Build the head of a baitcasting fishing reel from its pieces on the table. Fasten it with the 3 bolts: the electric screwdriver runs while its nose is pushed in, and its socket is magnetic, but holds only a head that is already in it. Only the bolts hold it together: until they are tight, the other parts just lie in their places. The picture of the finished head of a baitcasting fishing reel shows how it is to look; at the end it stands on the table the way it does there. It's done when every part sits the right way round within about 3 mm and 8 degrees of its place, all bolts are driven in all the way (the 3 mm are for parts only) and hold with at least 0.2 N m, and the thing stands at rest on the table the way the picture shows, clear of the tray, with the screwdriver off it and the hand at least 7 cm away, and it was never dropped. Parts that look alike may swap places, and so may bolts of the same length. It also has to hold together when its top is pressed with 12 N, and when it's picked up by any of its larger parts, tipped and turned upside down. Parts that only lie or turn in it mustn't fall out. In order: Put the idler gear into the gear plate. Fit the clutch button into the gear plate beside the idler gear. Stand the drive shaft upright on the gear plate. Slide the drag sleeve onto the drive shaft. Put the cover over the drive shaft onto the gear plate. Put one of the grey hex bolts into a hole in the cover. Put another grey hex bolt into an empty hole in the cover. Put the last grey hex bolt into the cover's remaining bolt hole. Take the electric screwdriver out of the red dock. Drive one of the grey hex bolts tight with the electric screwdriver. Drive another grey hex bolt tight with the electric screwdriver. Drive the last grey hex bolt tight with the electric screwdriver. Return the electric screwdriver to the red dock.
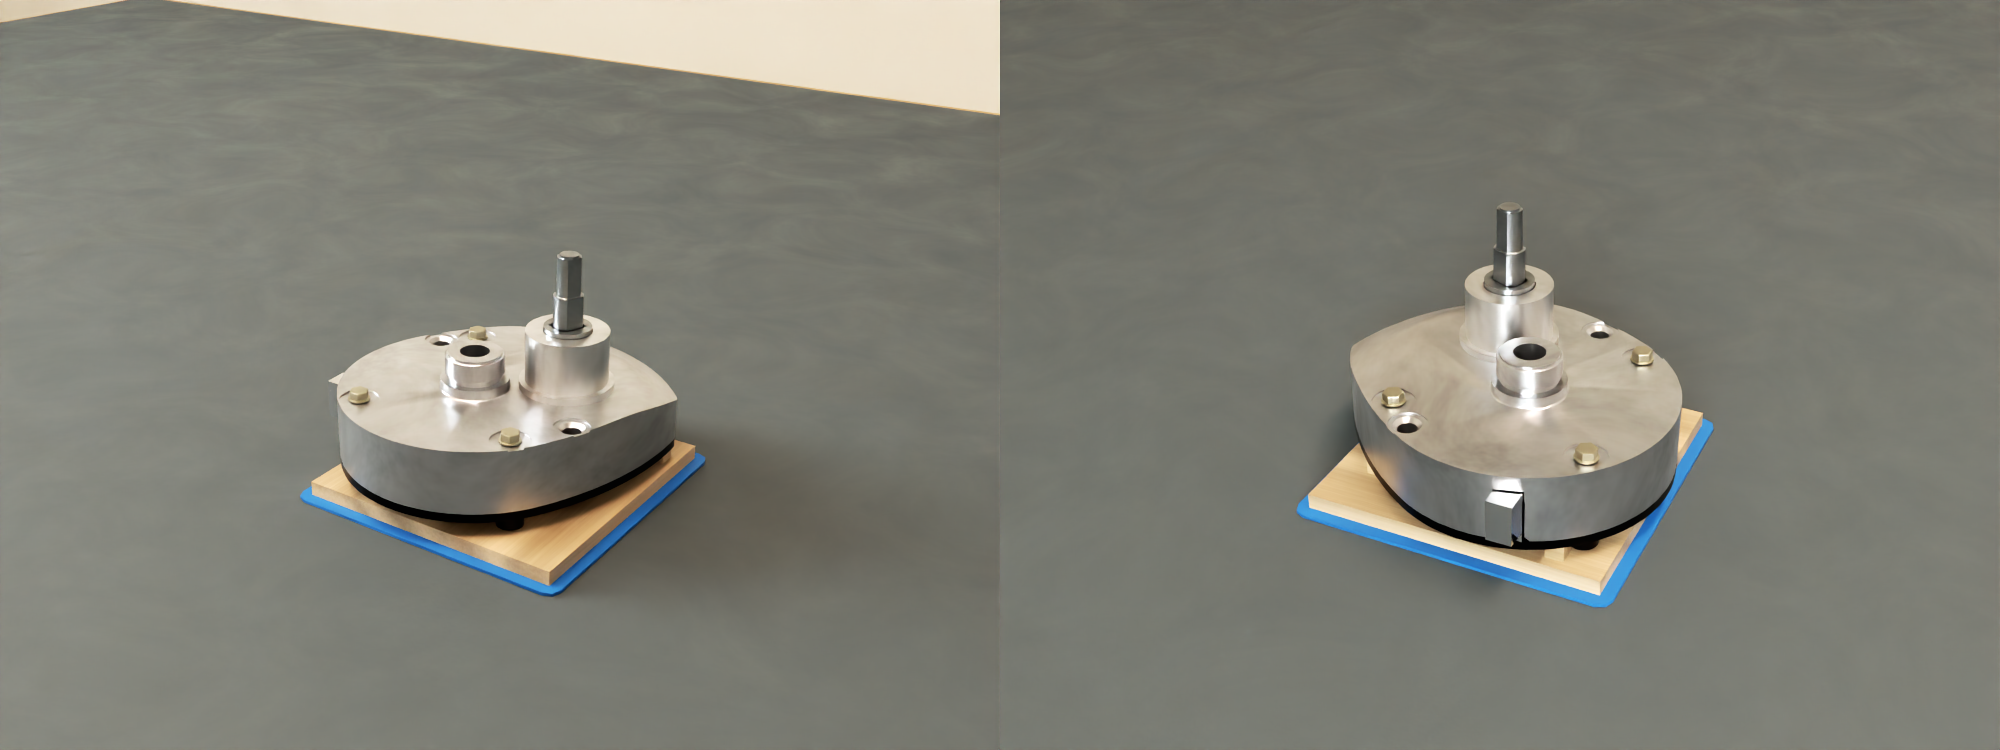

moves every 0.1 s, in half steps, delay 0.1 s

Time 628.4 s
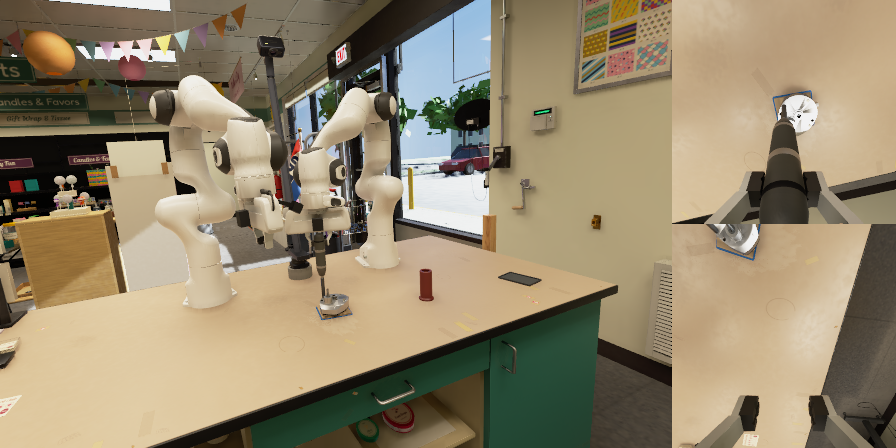C511 R453546453503600502551500414042e384451540 L482563512500600500600500507032e534452601

hold
hold
L503510502
hold
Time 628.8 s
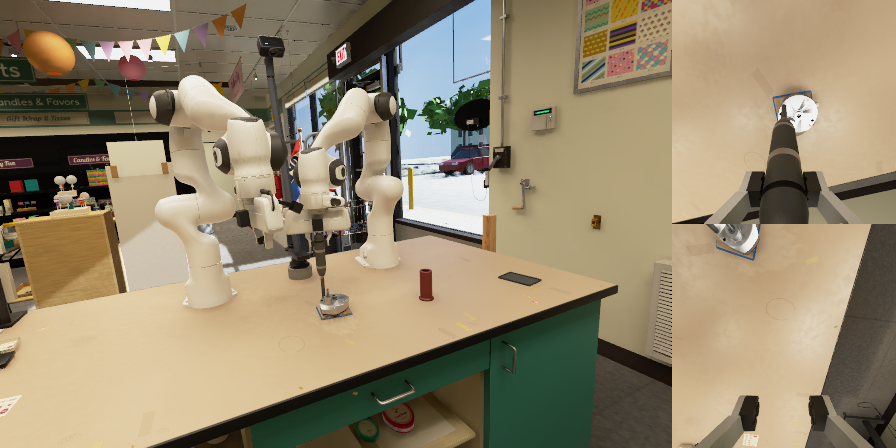C511 R453546453503600502551500414042e384451540 L482563512500600500600500508032e534452601

hold
L501510503
hold
hold
hold
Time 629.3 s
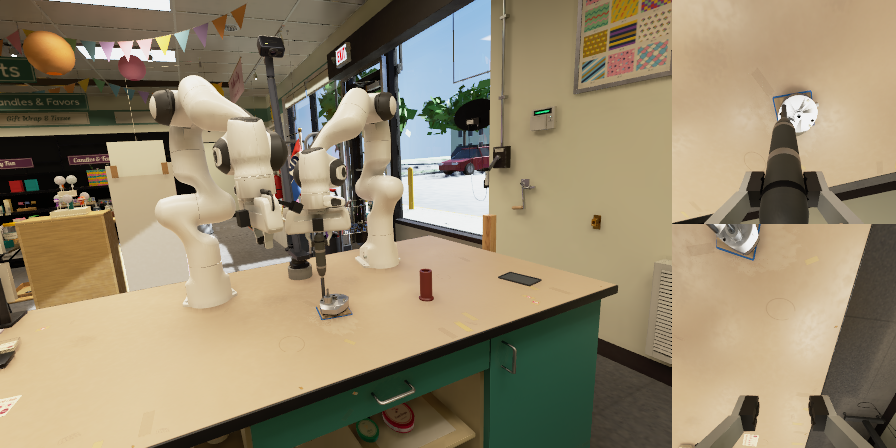C511 R453546453503600502551500414042e384451540 L482563512500600500600500507032e534452601

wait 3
Le489500502
L501508503
L501504503
L501500503
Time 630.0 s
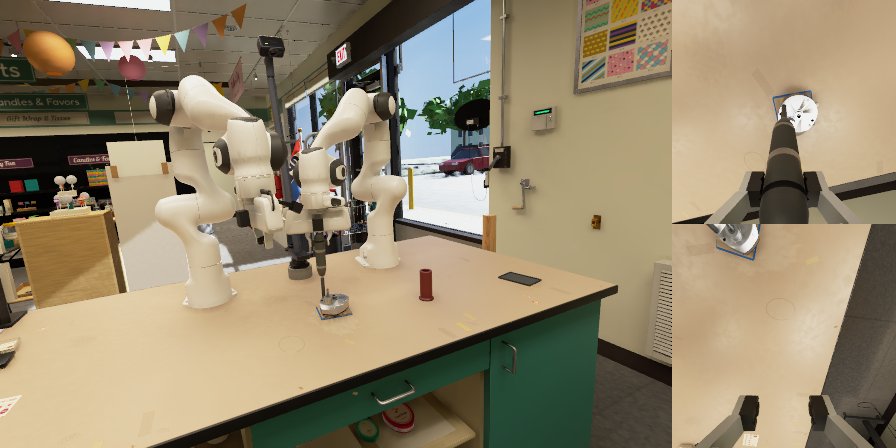C511 R453546453503600502551500414042e384451540 L482563512500600500600500507032e533452601

L502496501
L502494501
L501492503
L501486503
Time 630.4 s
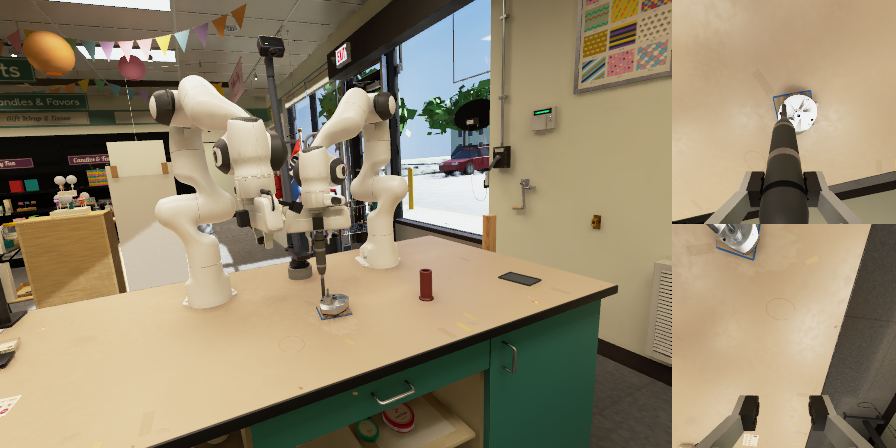C511 R453546453503600502551500414042e384451540 L482562512499600499600501507032e534452602

L499482502
L500482500
L500480500
L500482500
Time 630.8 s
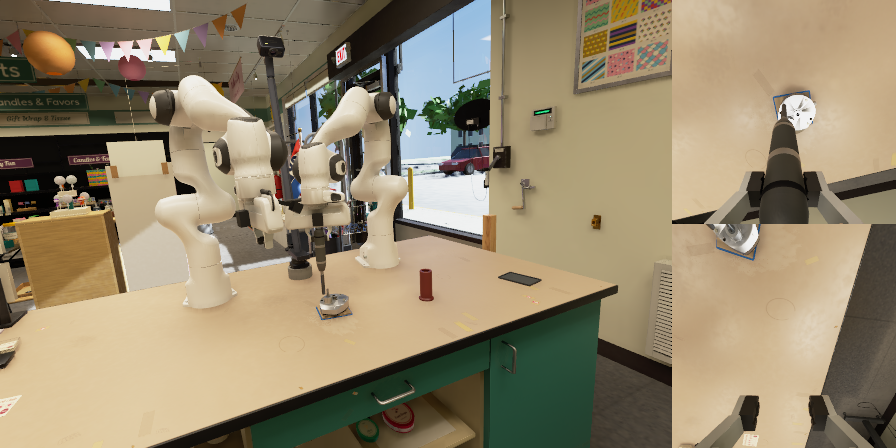C511 R453546453503600502551500414042e384451540 L482559513500600500600500507032e535452604

L498488499
hold
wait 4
L500494500
L500488500
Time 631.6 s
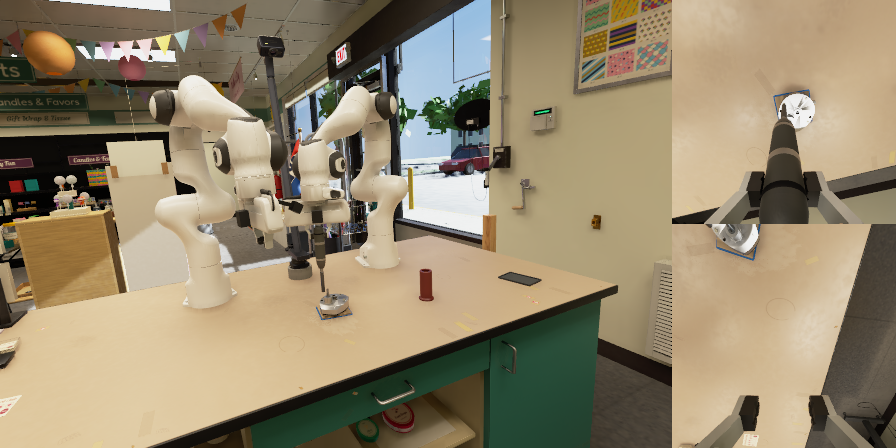C511 R453546453503600502551500414042e384451540 L482557512500600500600500507032e535452604

L501476498
L503468499
L511462495
L521462487
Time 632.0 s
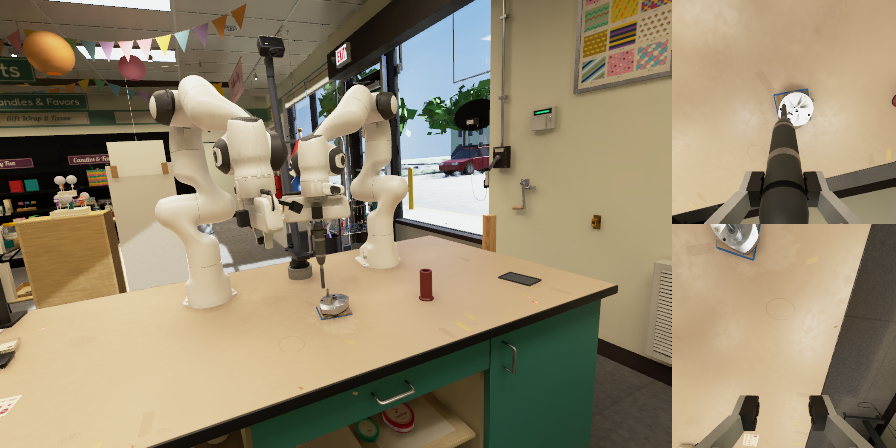C511 R453546453503600502551500414042e384451540 L482552512500600500600500507032e537451607

L534470477
L547480469
L552498465
L551512467
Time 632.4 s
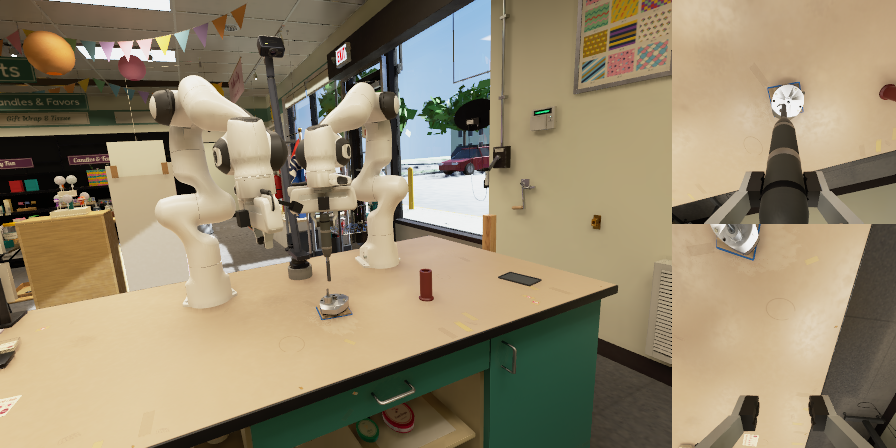C511 R453546453503600502551500414042e384451540 L490547507500600500600500507032e539451607

L538524475
L525530481
L511534491498500499500
L505530496
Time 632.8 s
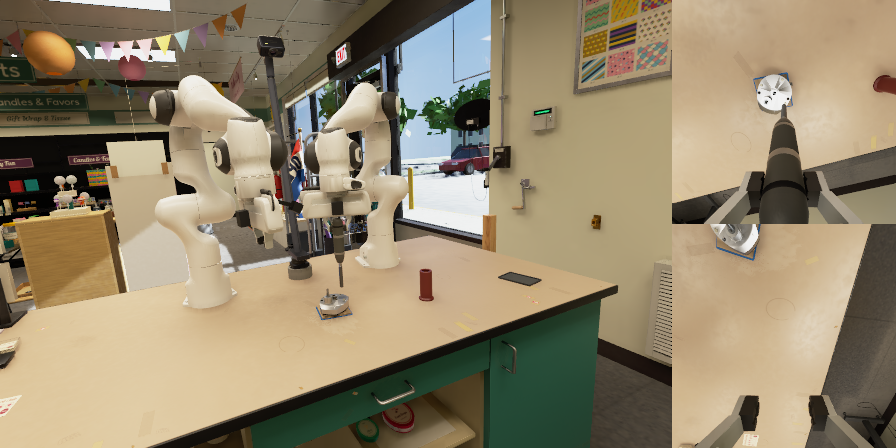C511 R453546453503600502551500414042e384451540 L498553502500600500600500507032e537452603

L500522500
L500514500
L500506500
hold
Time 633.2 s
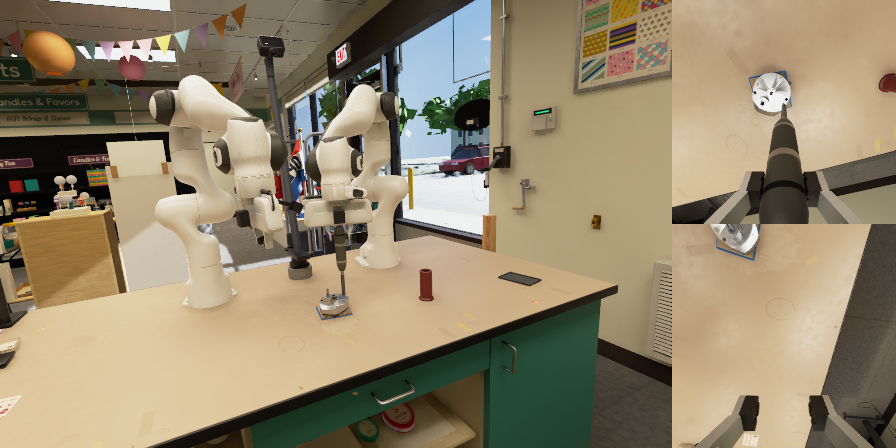C511 R453546453503600502551500414042e384451540 L498558502500600499600500507032e536452601

hold
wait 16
L498502499
L497506498
L497510498
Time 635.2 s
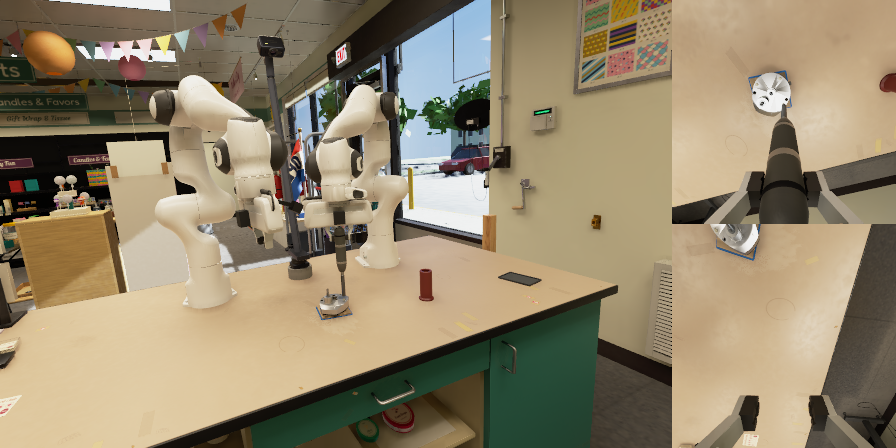C511 R453546453503600502551500414042e384451540 L498558502500600499600500507032e536452601

L497510498
L498508499
L500506500
L500504500
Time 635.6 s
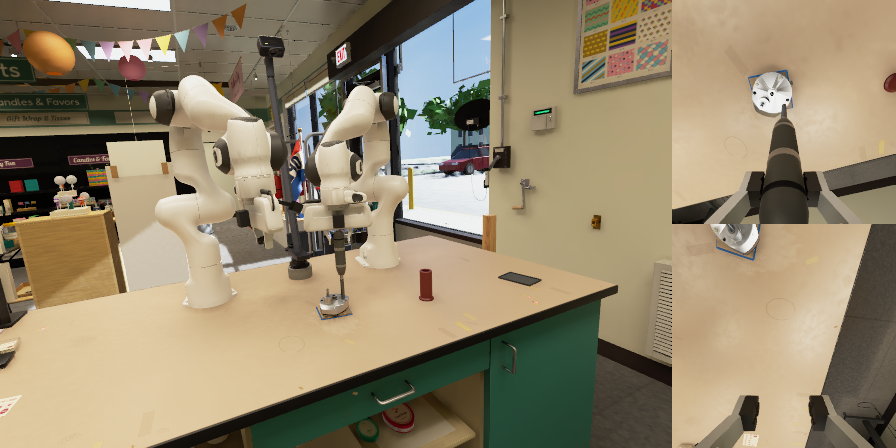C511 R453546453503600502551500414042e384451540 L497560501500600499600500507032e535453600

L502508501
L502512501
L502514501
L502514501
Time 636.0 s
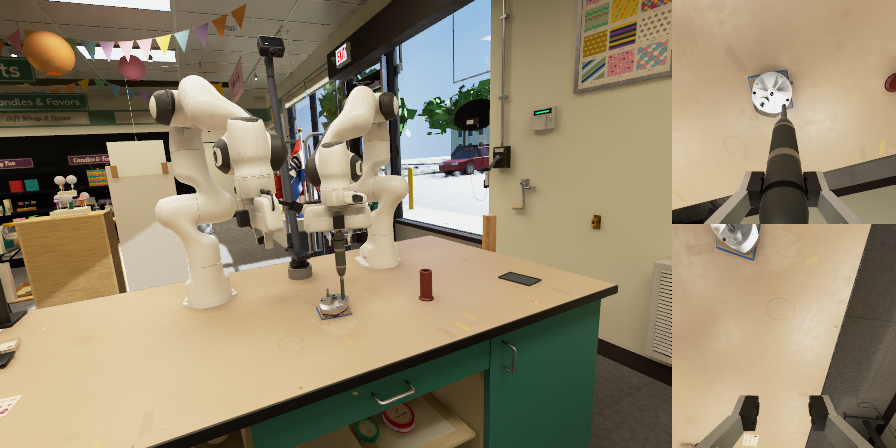C511 R453546453503600502551500414042e384451540 L497561501500600500600500507032e535453599

L501514503
hold
hold
hold
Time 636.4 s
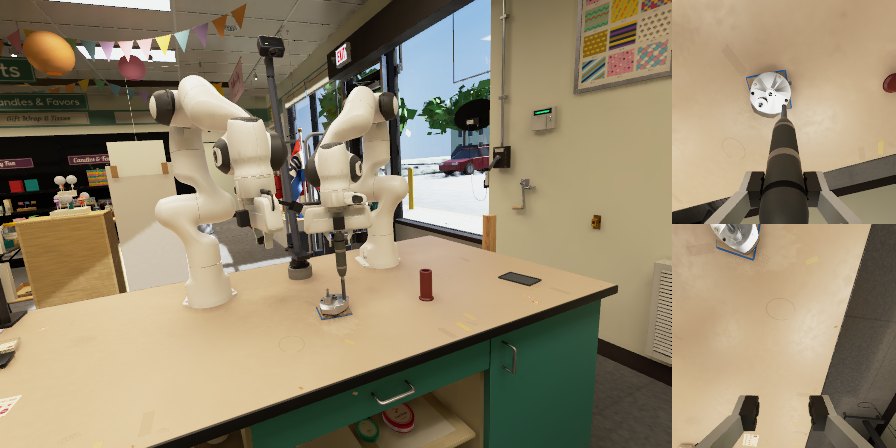C511 R453546453503600502551500414042e384451540 L497561501501600499600499507032e535453599

L503514502
hold
L498512503
hold
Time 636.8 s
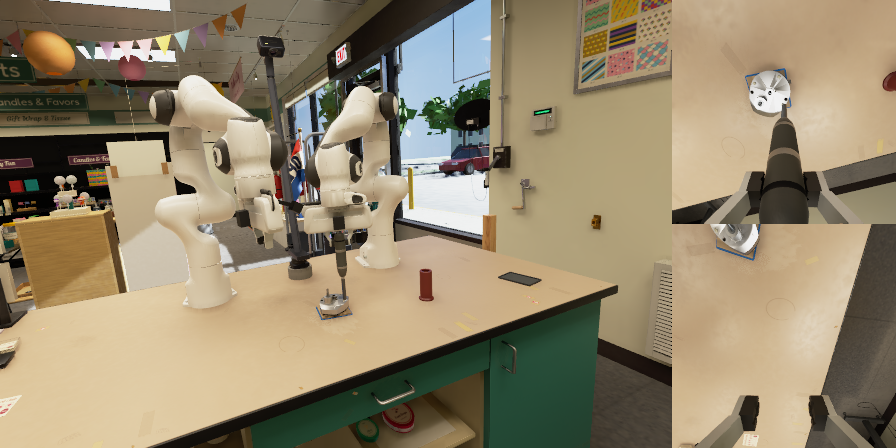C511 R453546453503600502551500414042e384451540 L498561501501600498600499507032e535453599

hold
hold
hold
L501510506
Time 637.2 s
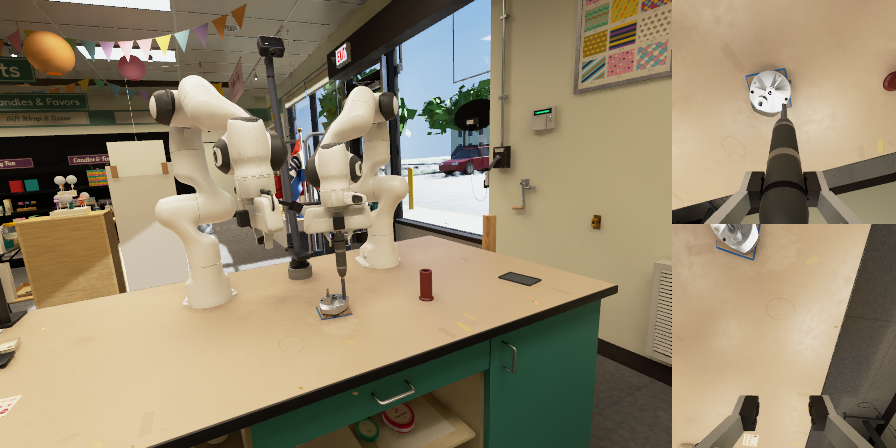C511 R453546453503600502551500414042e384451540 L497561501501600499600500507032e535453599

hold
hold
hold
L501512503
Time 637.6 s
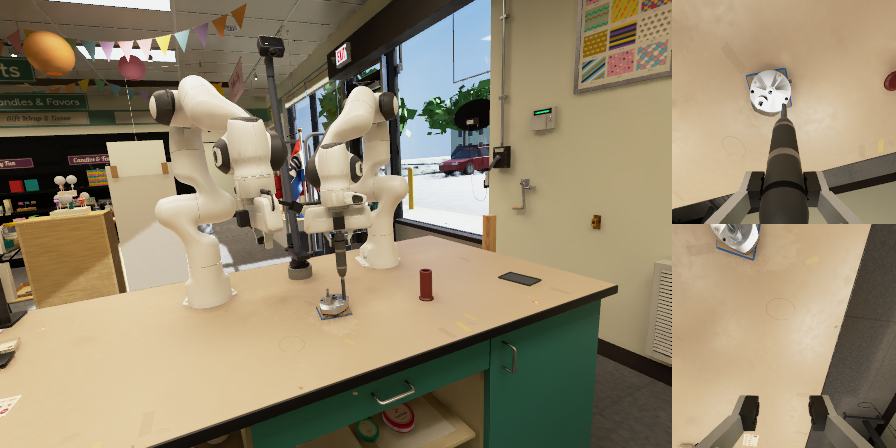C511 R453546453503600502551500414042e384451540 L497561501500600499600500507032e535453599

hold
hold
hold
hold
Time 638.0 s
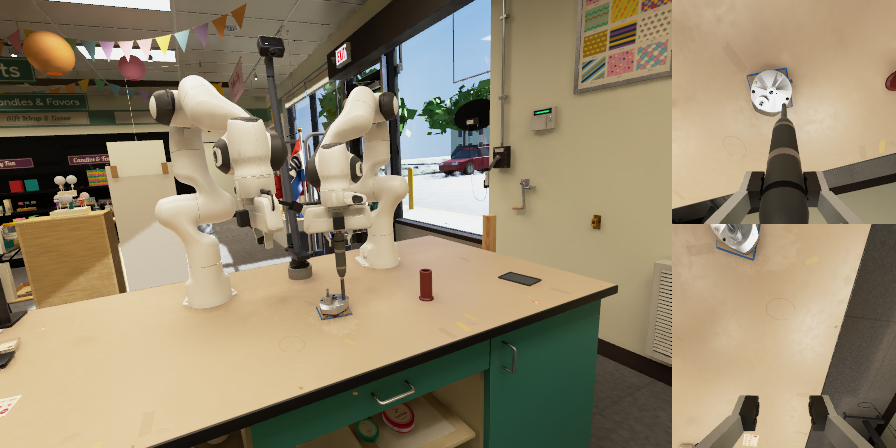C511 R453546453503600502551500414042e384451540 L497561501500600499600500507032e535453599

hold
hold
hold
hold
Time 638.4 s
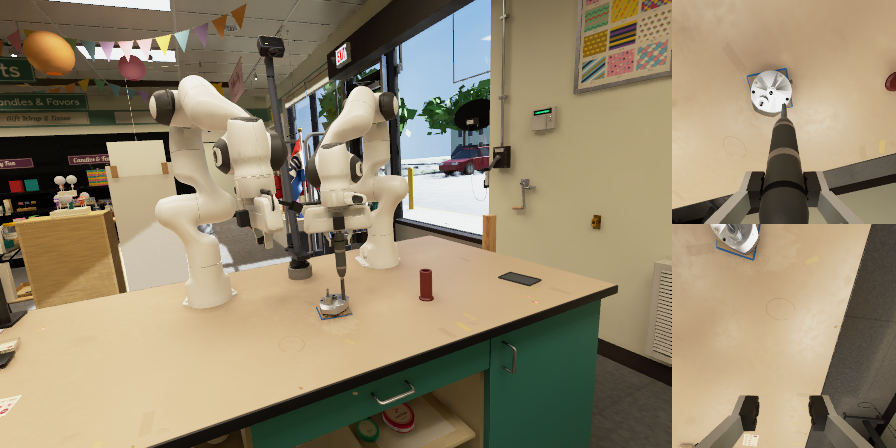C511 R453546453503600502551500414042e384451540 L497561501500600499600500507032e535453599

L499510502
L499510504
L500510507
L501510506
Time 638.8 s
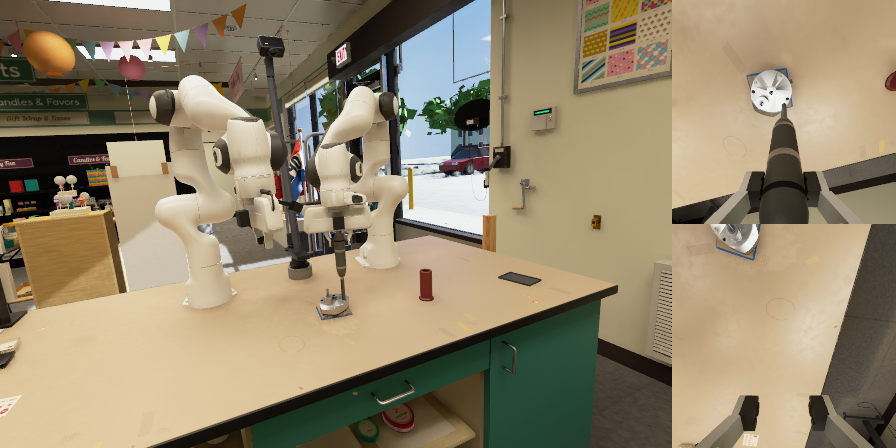C511 R453546453503600502551500414042e384451540 L497561502500600499600500507032e535453599

hold
L496512502
L496512502
hold
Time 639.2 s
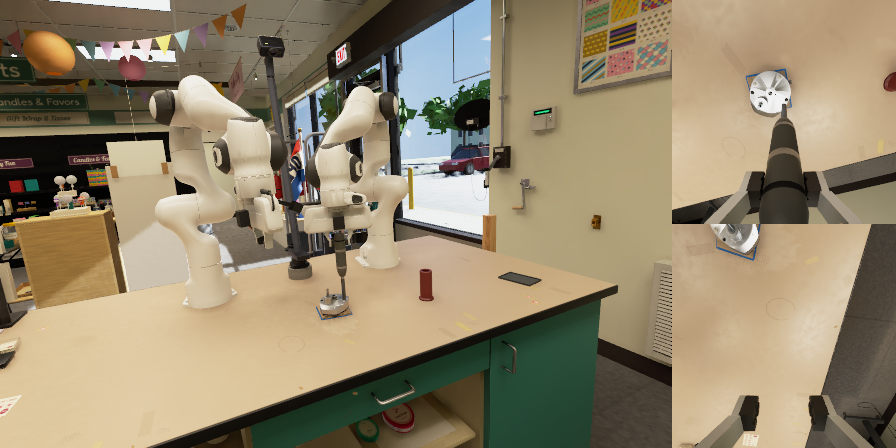C511 R453546453503600502551500414042e384451540 L497561502500600499600500507032e535453599

L499510502
L500508500
L501510498
hold
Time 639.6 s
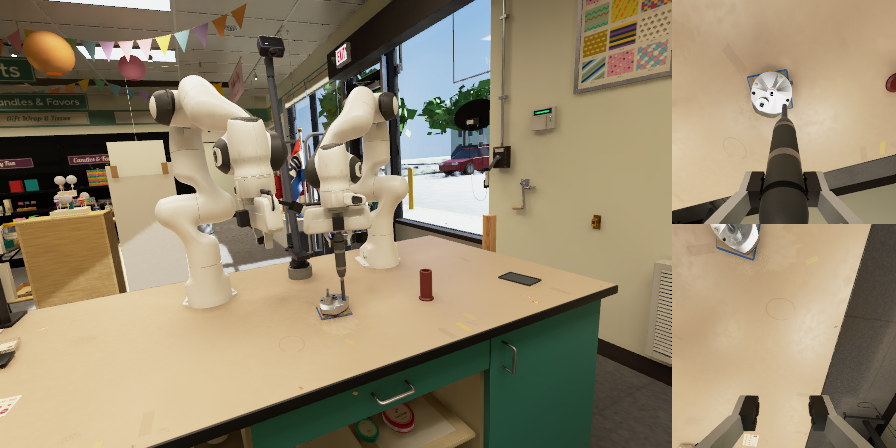C511 R453546453503600502551500414042e384451540 L497562501501600499600499507032e535453598

hold
L503510502
hold
L503510502
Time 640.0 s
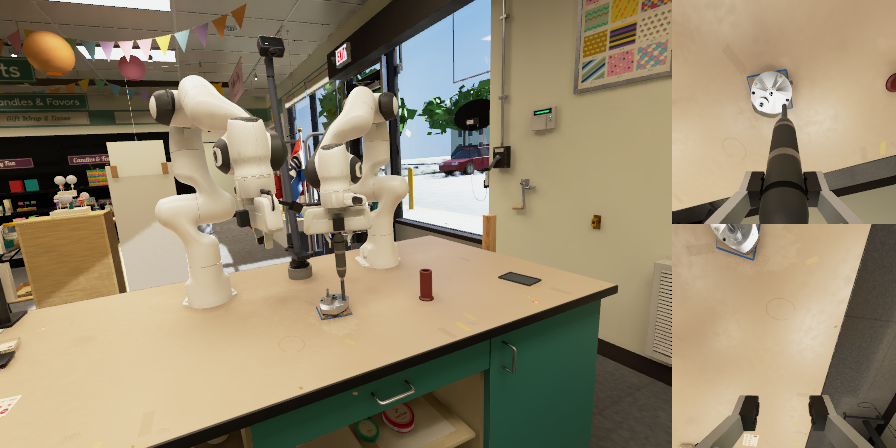C511 R453546453503600502551500414042e384451540 L497562501501600499600499507032e534453598

L503510502
L502510504
L501512506
L501512506
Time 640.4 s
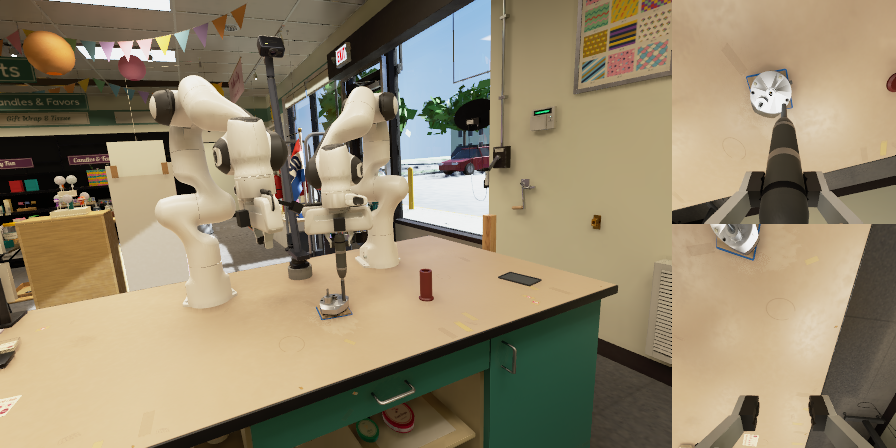C511 R453546453503600502551500414042e384451540 L498562501500600499600500507032e535453599

L501510506
L500512507
L499512504
L499512502
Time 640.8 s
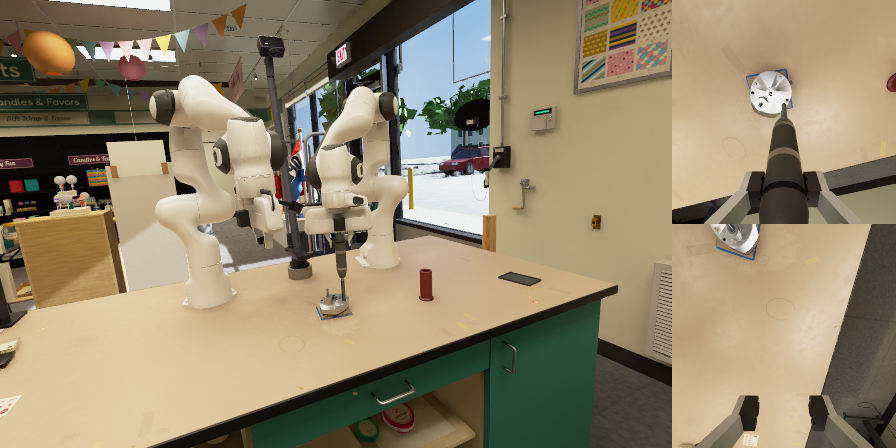C511 R453546453503600502551500414042e384451540 L498562501500600498600500507032e535453599

L499512502
hold
hold
hold
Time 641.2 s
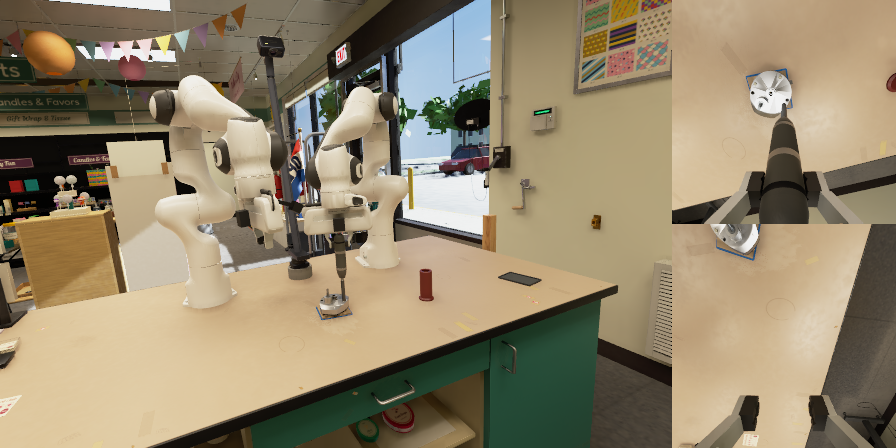C511 R453546453503600502551500414042e384451540 L497563501501600498600499507032e535453598

hold
hold
L501512503
hold
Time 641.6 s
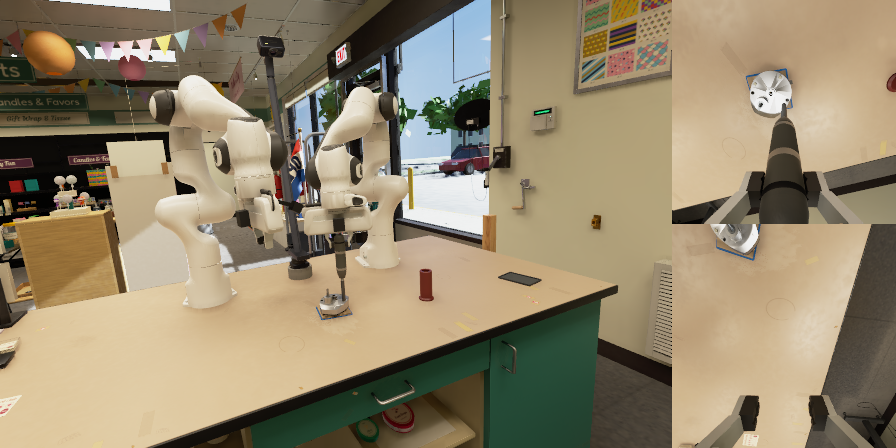C511 R453546453503600502551500414042e384451540 L497563501501600498600499507032e535453598

hold
hold
L499512504
hold
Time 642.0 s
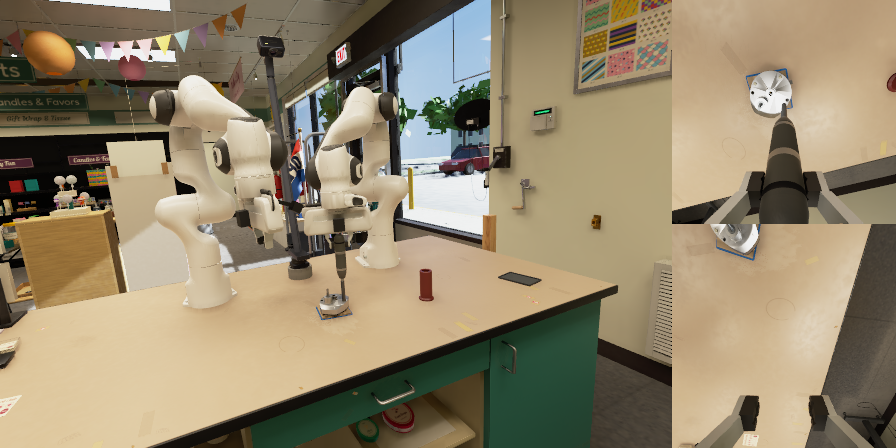C511 R453546453503600502551500414042e384451540 L497563501501600499600499507032e534453598

hold
hold
hold
hold
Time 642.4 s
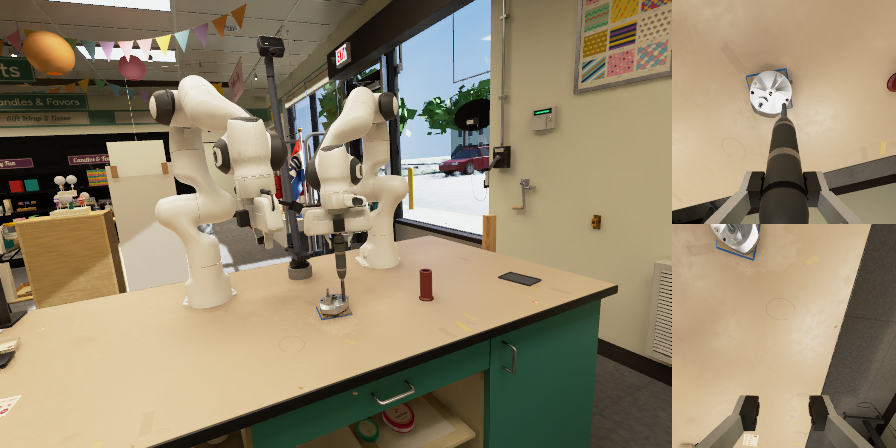C511 R453546453503600502551500414042e384451540 L497563501501600498600499507032e534453598

hold
hold
hold
L501512503
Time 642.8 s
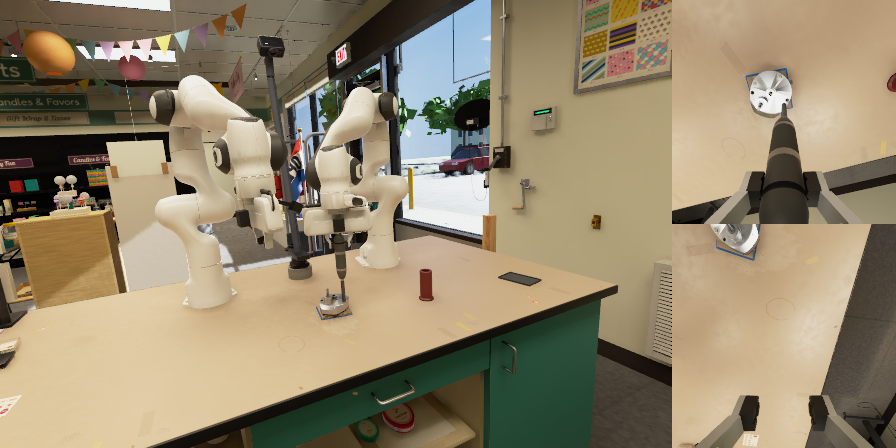C511 R453546453503600502551500414042e384451540 L497563501501600498600499507032e534453598

hold
hold
hold
hold
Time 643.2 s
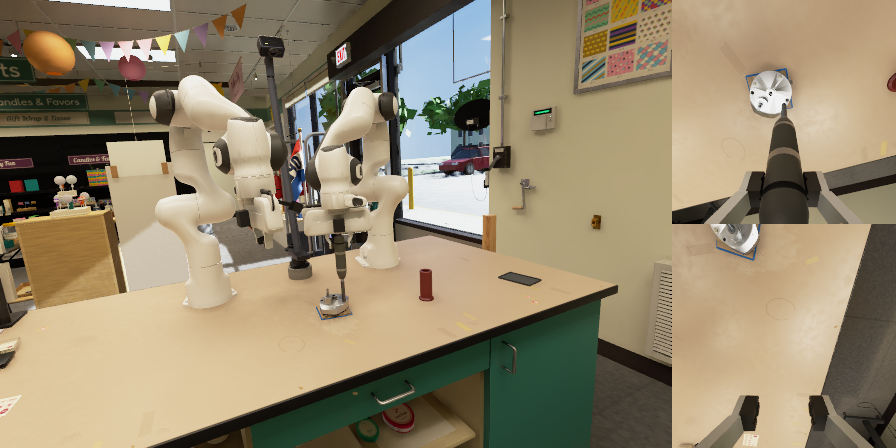C511 R453546453503600502551500414042e384451540 L497563501501600498600499507032e534453598

hold
hold
hold
hold
